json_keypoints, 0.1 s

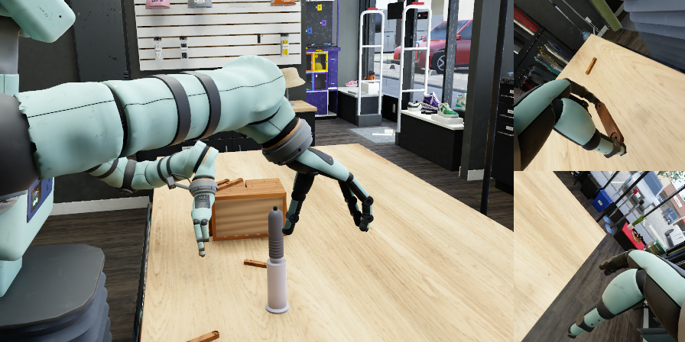R 544 -330 296, 0 0 -100, 100 0 0, 81, tips 13 -10 103, 18 89 104, 3 89 105. L 399 139 78, 0 1 -100, 3 100 1, 45, tips 13 0 105, 12 -78 105, 5 -37 58. Base. Camera 357 -921 543, 16 95 -27, 98 -17 -3
{"right": {"points": [544.3, -329.1, 416.0, 493.8, -329.6, 296.1, 594.4, -329.5, 295.9], "thumb": [12.6, -10.3, 103.3], "index": [17.8, 89.0, 104.3], "middle": [3.4, 89.5, 105.3]}, "left": {"points": [399.0, 138.8, 198.1, 400.2, 171.9, 78.3, 398.0, 107.1, 77.9], "thumb": [12.9, -0.1, 104.9], "index": [12.5, -78.3, 105.2], "middle": [5.3, -36.7, 57.8]}, "base": [0.0, 0.0, 0.000]}

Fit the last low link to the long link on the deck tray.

{"right": {"points": [543.8, -329.6, 415.9, 493.6, -329.7, 295.9, 594.2, -329.7, 296.0]}, "left": {"points": [402.9, 148.6, 213.7, 399.7, 174.2, 93.9, 405.9, 124.6, 93.6], "thumb": [12.7, -4.4, 105.5], "index": [11.9, -74.2, 105.7], "middle": [5.3, -36.6, 58.5]}, "base": [0.0, -0.1, 0.000]}
